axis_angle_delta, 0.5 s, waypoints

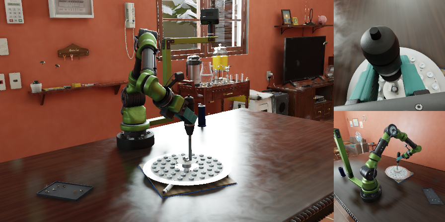R 404 -37 957, -5 79 -62, 100 8 1, 37. Camera 1256 -786 1228, -77 60 -21, 62 79 -3

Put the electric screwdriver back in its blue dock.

position: -2.6 5.0 5.1; rotation: -0.44 -0.21 0.87 8.3; gripper: 0.0
